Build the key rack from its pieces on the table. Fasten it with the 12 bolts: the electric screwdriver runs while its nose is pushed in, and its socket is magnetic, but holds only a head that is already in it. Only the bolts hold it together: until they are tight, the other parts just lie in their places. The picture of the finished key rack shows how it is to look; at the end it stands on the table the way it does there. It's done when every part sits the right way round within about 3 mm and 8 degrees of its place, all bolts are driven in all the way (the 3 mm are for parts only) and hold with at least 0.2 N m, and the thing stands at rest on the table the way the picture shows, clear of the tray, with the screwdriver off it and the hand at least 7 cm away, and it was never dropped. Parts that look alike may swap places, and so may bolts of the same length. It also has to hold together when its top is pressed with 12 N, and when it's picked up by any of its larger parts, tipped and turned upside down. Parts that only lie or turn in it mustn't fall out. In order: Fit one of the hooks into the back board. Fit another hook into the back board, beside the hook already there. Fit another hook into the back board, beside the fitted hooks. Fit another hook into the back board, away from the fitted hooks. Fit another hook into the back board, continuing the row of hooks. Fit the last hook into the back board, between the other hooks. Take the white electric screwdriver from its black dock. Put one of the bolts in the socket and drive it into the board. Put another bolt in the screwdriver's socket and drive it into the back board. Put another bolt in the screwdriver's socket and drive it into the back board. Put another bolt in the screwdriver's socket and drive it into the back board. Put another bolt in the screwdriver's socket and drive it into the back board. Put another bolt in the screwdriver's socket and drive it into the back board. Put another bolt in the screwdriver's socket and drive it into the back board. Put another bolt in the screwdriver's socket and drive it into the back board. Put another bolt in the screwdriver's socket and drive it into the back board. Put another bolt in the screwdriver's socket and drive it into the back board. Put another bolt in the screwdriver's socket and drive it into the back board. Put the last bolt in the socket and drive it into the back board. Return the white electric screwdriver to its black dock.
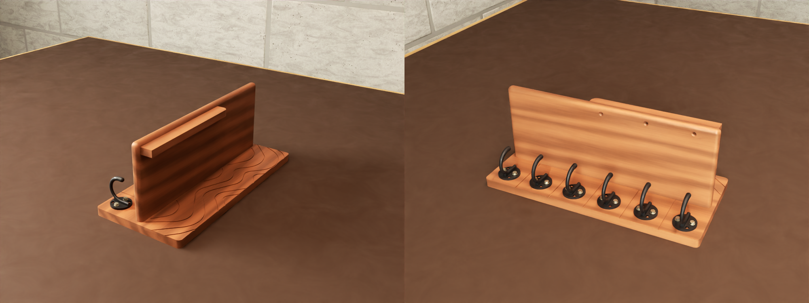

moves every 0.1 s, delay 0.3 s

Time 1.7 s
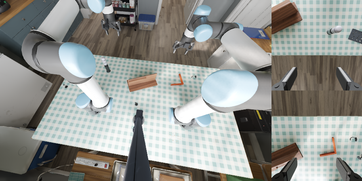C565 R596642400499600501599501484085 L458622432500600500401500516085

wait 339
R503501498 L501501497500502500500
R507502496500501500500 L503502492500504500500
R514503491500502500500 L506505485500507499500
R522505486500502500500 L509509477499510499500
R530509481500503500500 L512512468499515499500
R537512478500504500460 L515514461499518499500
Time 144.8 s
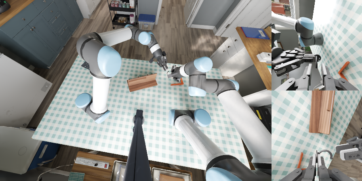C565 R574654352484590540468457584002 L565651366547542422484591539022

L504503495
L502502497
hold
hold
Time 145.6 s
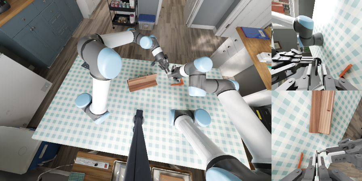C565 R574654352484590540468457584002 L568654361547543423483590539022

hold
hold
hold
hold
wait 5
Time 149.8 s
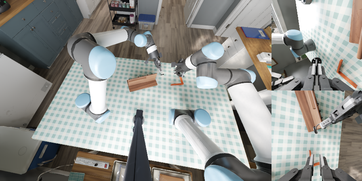C565 R578639352488594532513469594013 L553657367541558429506576565005

R506491513490535504500 L454518518525526493500
R506492513491534504500 L455520516524528494500
R506492513491535503500 L456523514523529496500
R506491513492535502500 L457525512522529497500
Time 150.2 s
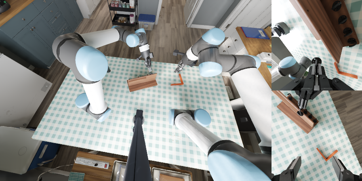C565 R581635357492597522561487578070 L532663375531576443541543580005

R506492513492535501500 L460528507521530498500
R506493513492533500500 L463529500520529500500
R505497512493529499500 L470531495517525501500
R503501510495524499500 L478531493513521501500
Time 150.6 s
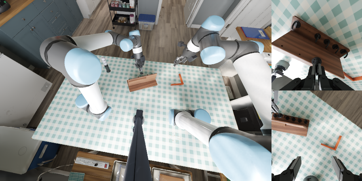C565 R583631363496599512593500538071 L513673381518590461575513565005

R502505507497517499500 L487528492509515501500
R502506505498511499500 L492526492506510501500
R501506502499505500500 L496522493503505501500
R500505500 L498517495
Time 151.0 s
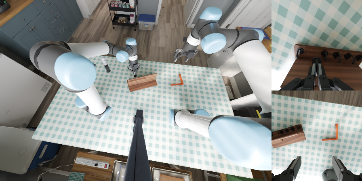C565 R585630368499600503600501494071 L500686380507597478594500534005

R500503500500500500500 L500510497
R500501500 L501506499
hold
hold
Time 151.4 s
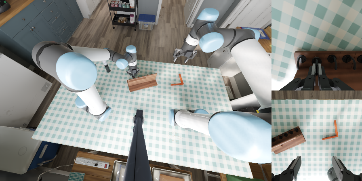C565 R586632369499600501599501484071 L498695378504598483597500525005

L500500500
hold
hold
hold
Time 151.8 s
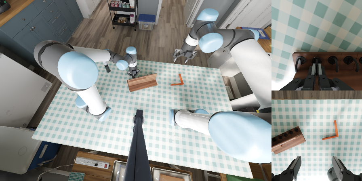C565 R586633369499600501599501484071 L498697377505598483597500525005

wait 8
L500501499
L500502499
L500504499
L501504500
L501504500
L500503500
L500503500
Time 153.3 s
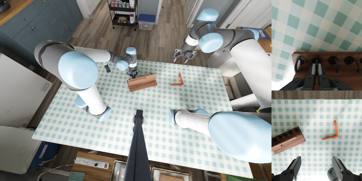C565 R586633369499600501599501484071 L498698377505598483597500525005

L500503500
hold
hold
hold
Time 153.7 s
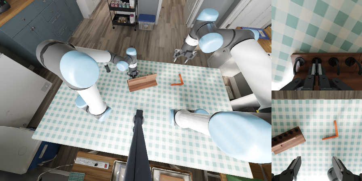C565 R586633369499600501599501484071 L498699377504598483597500525005

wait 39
L500502500500500500514
hold
hold
hold
L500499500
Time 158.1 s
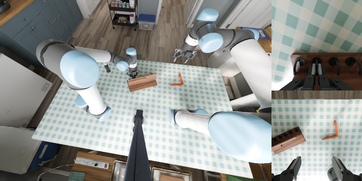C565 R586633369499600501599501484071 L498699377505598483597500525005

L500496500
L500492500
L499487500
L495484500501497499500
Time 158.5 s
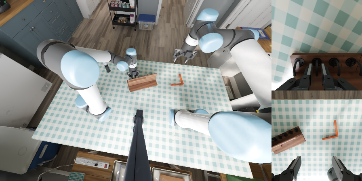C565 R586633369499600501599501484071 L498700377505598483597500525020

L489481499501493497500
L480480498501489494500
L471481498502484491500
L463485497502480489500
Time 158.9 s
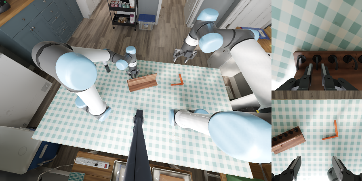C565 R586633369499600501599501484071 L497694377506599484596499526020

L455488498502476486500
L450492500500474484540
L449493502499473483540
L448493504497473482540
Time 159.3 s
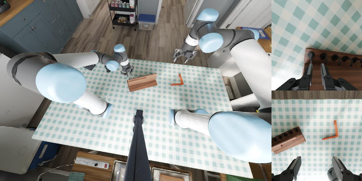C565 R586633369499600501599501484071 L485686376521597489587486547020

L448493505496475482500
L447493505494476481500
L448494506492477480500
L448495508491478479500
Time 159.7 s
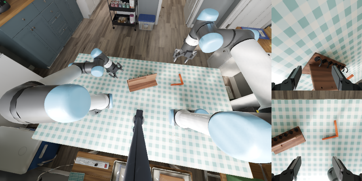C565 R586633369499600501599501484071 L463683377548588502555468577071

L448497511489479478500
L451499515488481477500
L454501521488483476500
L457503527488486477500
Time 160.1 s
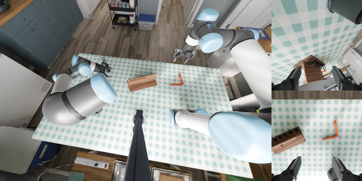C565 R586633369499600501599501484071 L440680380569570516513466593070

L462505532489488480500
L470506533491491484500
L481506531494494489500
L492505525497496493500
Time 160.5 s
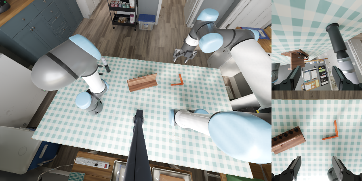C565 R586633369499600501599501484071 L420680389584547526478485596070

L500503518
L504501512
L506500506
L505500502
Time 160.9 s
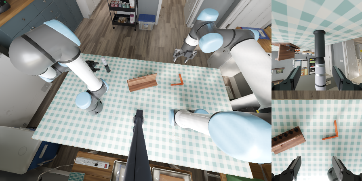C565 R586633369499600501599501484071 L411683403589535531467499595070

hold
hold
L500500500
hold
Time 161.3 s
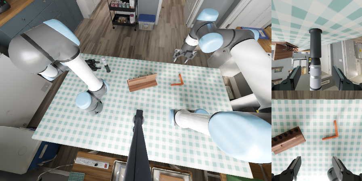C565 R586633369499600501599501484071 L413683406589534531467500594070

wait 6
L501500501
L504500501
L507500502
L512500503
L516500503
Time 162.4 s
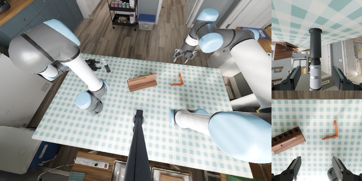C565 R586633369499600501599501484071 L413683406589534531467499594070

L518500504
L517500505
L515499505
L513499505
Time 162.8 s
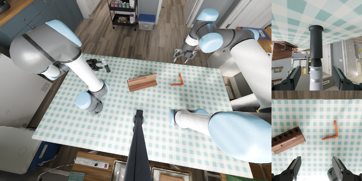C565 R586633369499600501599501484071 L418683407589534531467500594070

L509499504
L505500502
L502500501
hold
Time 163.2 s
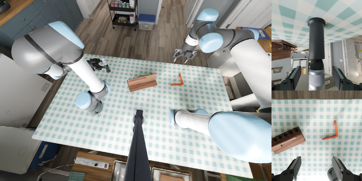C565 R586633369499600501599501484071 L425683409589534531467500594070

hold
L500500500500500500460
L500500500500500500460
L500500500500500500460
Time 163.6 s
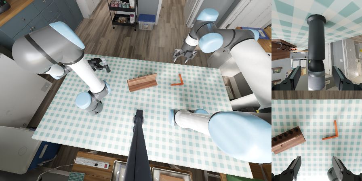C565 R586633369499600501599501484071 L427683410589534531467499594070

L500500500500500500490
L500500500500500500490
L500500500500500500490
hold
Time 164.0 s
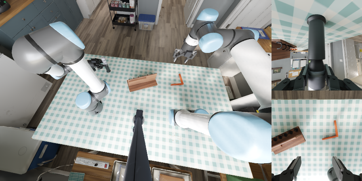C565 R586633369499600501599501484071 L427683410589534531467499594035

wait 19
R496498500500498500500 L500498500
R490495501500495500500 L501495500
R481492502500490500500 L500490500
R472490503500485500500 L499485500
R463485503500479500500 L499479500
R456481504500475500500 L499475500
